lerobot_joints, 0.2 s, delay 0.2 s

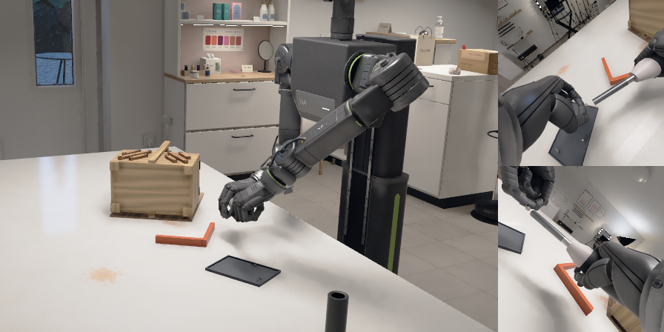R joints 1 -2 -55 102 -56 -64 64, 433 79 66, 50 4 -86, 86 -4 50, 0, tips 13 39 102, 17 47 104, 5 28 97, -11 39 103, -24 40 91. L joints 107 59 -147 118 24 -22 93, 455 219 95, -6 -21 -98, -96 27 0, 0, tips 16 -35 90, 16 -45 91, 5 -37 53, -8 -37 47, -19 -36 43. Torso joints 733. Base. Camera 1152 1484 622, -47 -84 -26, -88 48 4
{"right_j1.pos": 0.9, "right_j2.pos": -2.2, "right_j3.pos": -54.7, "right_j4.pos": 101.8, "right_j5.pos": -56.4, "right_j6.pos": -64.5, "right_j7.pos": 64.1, "right_grip.pos": 0, "right_thumb_x.pos": 13.1, "right_thumb_y.pos": 38.6, "right_thumb_z.pos": 102.1, "right_index_x.pos": 17.1, "right_index_y.pos": 46.9, "right_index_z.pos": 104.3, "right_middle_x.pos": 4.7, "right_middle_y.pos": 28.1, "right_middle_z.pos": 97.0, "right_ring_x.pos": -10.5, "right_ring_y.pos": 39.1, "right_ring_z.pos": 102.6, "right_little_x.pos": -23.9, "right_little_y.pos": 40.2, "right_little_z.pos": 91.1, "left_j1.pos": 107.2, "left_j2.pos": 59.2, "left_j3.pos": -146.8, "left_j4.pos": 118.5, "left_j5.pos": 24.1, "left_j6.pos": -22.0, "left_j7.pos": 93.1, "left_grip.pos": 0, "left_thumb_x.pos": 15.8, "left_thumb_y.pos": -34.8, "left_thumb_z.pos": 90.1, "left_index_x.pos": 16.1, "left_index_y.pos": -44.7, "left_index_z.pos": 91.2, "left_middle_x.pos": 5.4, "left_middle_y.pos": -37.4, "left_middle_z.pos": 52.6, "left_ring_x.pos": -8.4, "left_ring_y.pos": -36.6, "left_ring_z.pos": 46.9, "left_little_x.pos": -18.8, "left_little_y.pos": -35.5, "left_little_z.pos": 43.2, "t1.pos": 733.0, "forward.pos": 0.0, "left.pos": 0.0, "turn_left.pos": 0.0}

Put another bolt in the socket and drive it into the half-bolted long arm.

{"right_j1.pos": 2.4, "right_j2.pos": -1.5, "right_j3.pos": -55.8, "right_j4.pos": 101.7, "right_j5.pos": -55.2, "right_j6.pos": -65.8, "right_j7.pos": 64.8, "right_grip.pos": 0, "right_thumb_x.pos": 10.2, "right_thumb_y.pos": 50.0, "right_thumb_z.pos": 97.0, "right_index_x.pos": 16.5, "right_index_y.pos": 38.3, "right_index_z.pos": 101.0, "right_middle_x.pos": 4.8, "right_middle_y.pos": 27.3, "right_middle_z.pos": 96.4, "right_ring_x.pos": -10.5, "right_ring_y.pos": 39.0, "right_ring_z.pos": 102.6, "right_little_x.pos": -24.2, "right_little_y.pos": 38.2, "right_little_z.pos": 90.6, "left_j1.pos": 107.4, "left_j2.pos": 59.2, "left_j3.pos": -146.8, "left_j4.pos": 118.6, "left_j5.pos": 24.2, "left_j6.pos": -22.0, "left_j7.pos": 93.0, "left_grip.pos": 0, "left_thumb_x.pos": 18.6, "left_thumb_y.pos": -51.8, "left_thumb_z.pos": 77.0, "left_index_x.pos": 18.9, "left_index_y.pos": -30.3, "left_index_z.pos": 81.3, "left_middle_x.pos": 5.3, "left_middle_y.pos": -37.0, "left_middle_z.pos": 53.2, "left_ring_x.pos": -8.4, "left_ring_y.pos": -36.3, "left_ring_z.pos": 47.1, "left_little_x.pos": -18.3, "left_little_y.pos": -35.1, "left_little_z.pos": 43.5, "t1.pos": 732.5, "forward.pos": 0.0, "left.pos": -0.2, "turn_left.pos": 0.0}
